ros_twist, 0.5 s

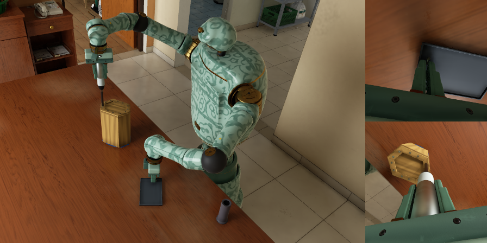R 579 -170 372, 0 0 -100, 99 -17 0, 31. L 451 174 19, 0 -1 -100, 37 93 -1, 4. Base. Camera 835 1080 1133, -38 -69 -62, -90 42 9

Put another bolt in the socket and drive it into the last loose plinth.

right_twist: {linear: {x: 0.001, y: 0.000, z: -0.001}, angular: {x: 0.00, y: 0.00, z: 0.00}}
right_gripper: {position: 0.000}
left_twist: {linear: {x: 0.000, y: 0.000, z: 0.000}, angular: {x: 0.01, y: 0.00, z: 0.00}}
left_gripper: {position: 0.000}
cmd_vel: {linear: {x: 0.000, y: 0.000}, angular: {z: 0.000}}
